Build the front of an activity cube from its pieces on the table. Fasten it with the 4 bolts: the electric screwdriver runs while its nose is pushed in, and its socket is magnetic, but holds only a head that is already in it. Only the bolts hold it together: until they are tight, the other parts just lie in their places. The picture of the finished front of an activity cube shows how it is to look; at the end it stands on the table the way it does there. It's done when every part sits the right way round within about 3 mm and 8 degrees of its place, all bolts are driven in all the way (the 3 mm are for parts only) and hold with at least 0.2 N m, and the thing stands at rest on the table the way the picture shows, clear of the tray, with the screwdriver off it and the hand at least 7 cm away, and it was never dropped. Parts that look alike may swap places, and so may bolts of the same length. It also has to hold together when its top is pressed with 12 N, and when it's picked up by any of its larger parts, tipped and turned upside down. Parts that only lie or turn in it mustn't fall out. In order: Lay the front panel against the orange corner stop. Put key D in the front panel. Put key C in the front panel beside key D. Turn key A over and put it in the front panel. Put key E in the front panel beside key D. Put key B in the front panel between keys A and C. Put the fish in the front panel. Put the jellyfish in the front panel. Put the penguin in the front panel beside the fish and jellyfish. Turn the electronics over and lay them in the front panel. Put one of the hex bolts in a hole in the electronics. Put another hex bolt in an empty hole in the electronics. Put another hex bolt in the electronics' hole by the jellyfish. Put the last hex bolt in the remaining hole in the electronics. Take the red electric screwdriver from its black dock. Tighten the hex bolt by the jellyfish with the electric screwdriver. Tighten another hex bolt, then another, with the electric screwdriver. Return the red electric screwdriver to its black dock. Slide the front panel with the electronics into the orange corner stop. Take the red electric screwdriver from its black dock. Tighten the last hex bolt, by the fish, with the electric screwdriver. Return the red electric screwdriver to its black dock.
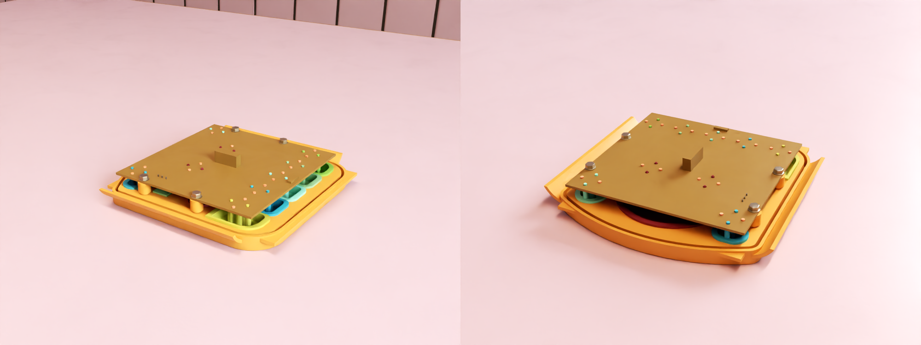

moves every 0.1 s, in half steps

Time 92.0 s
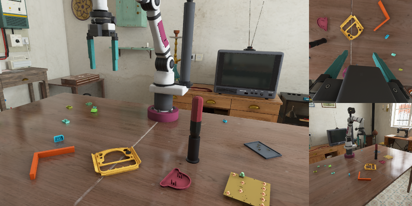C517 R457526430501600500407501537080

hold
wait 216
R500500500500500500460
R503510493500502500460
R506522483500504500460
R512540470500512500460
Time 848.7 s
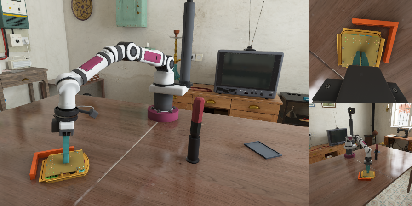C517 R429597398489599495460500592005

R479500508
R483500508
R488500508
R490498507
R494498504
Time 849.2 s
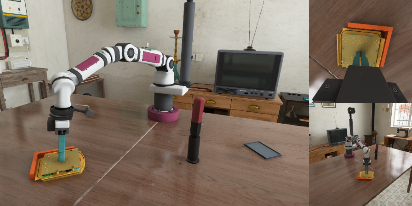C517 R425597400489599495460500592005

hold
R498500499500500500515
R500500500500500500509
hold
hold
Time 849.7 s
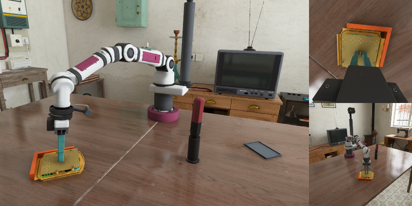C517 R424597400489599495460500592014

hold
hold
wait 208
R498496499
R498482499
R504462500500500500540
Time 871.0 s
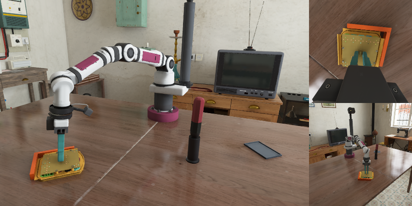C517 R424596400489599495460500592014

R523440502499498502540
R546428506499498502540
R568426510502498501534
R584432510
R595442509502500501500
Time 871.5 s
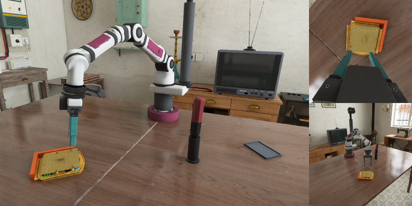C517 R437578401487599495459500591056

R600448509
R601450511502498501500
R600450513
R600454513
R598456512502498501500
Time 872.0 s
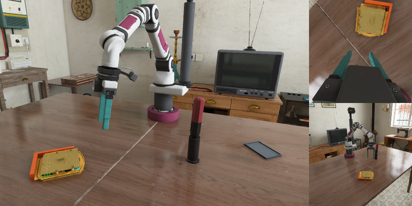C517 R463565403485599495458499591056

R597456514
R597454514
R597452514503500499500
R595450513502498501500
R596454511
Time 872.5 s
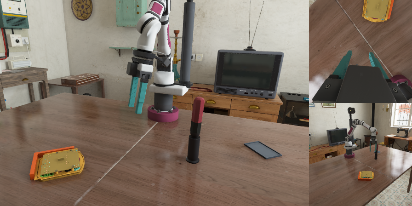C517 R485554406483598495457497590056

R601460511502498501500
R605464511
R605464511
R606464509500498500500
R604466509
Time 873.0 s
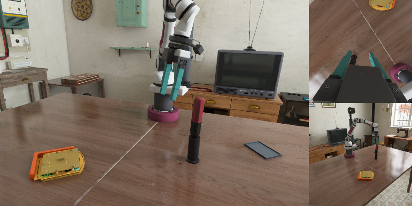C517 R511543408481598495456496590056

R601474511
R591482513503500499500
R570494510
R547504504
R523504502
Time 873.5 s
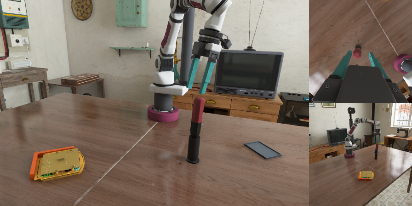C517 R534539410480598495455495589056

R509502500
hold
hold
hold
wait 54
R500508500
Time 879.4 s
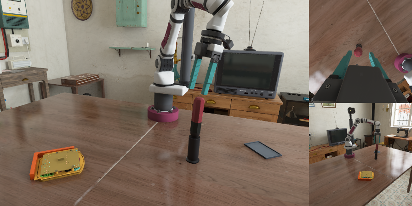C517 R535539410481598495455495589056

R499520502
R498536499500498500500
R499548497500496500500
R499556497
R500562500500498500500
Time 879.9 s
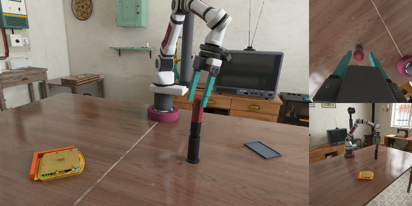C517 R535551410480598495454495588056

R502562501
R502560501
R500556500
R499552502
R499542502
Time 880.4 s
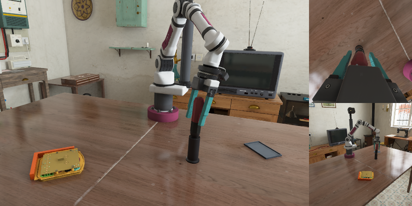C517 R535566410480598495453495588056

R502528501
R501514498
hold
hold
R500500500500500500460
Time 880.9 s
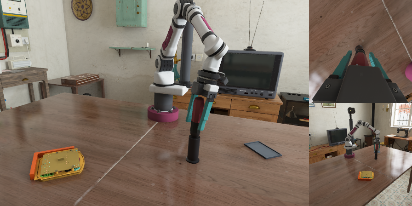C517 R535568410480598495453495588056

R500500500500500500460
R500500500500500500460
R500500500500500500461
hold
hold
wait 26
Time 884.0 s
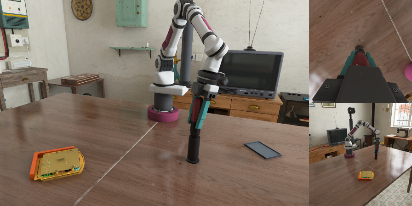C517 R535569410480598496453494588034

R501492498
R502476496
R502452496
R500424500
R501406503
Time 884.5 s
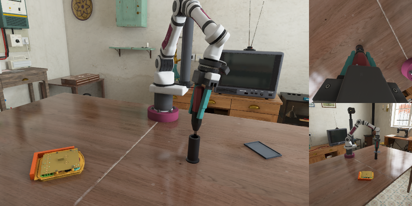C517 R535557410481598495453495588033

R503398503
R487406499
R454426490500496500500
R423454480
R404480475499496502500
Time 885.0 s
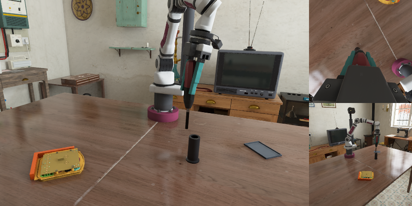C517 R524539408482598495451496587034

R396498476499496502500
R394506477497494501500
R396508476497494501500
R396510478497494503500
R396512478498494504500
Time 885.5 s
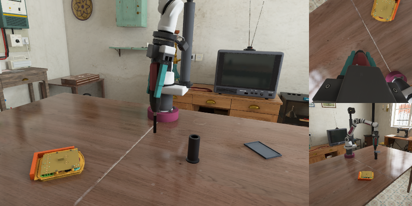C517 R497541402482598492447497585034

R397512479499494502500
R398510477497494501500
R394510477497494501500
R393510479497494501500
R394512477
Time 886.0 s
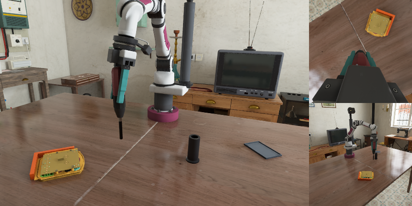C517 R470544397484598490442499582034

R396512478498496504500
R397512481498494504500
R397514481497494501500
R397524479497494501500
R406532479
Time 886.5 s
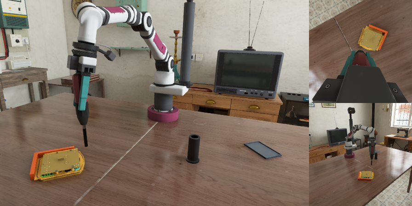C517 R444550392484598489439499579034

R421544481497496501500
R443550485
R470546488
R490532493
R499514497499500502500
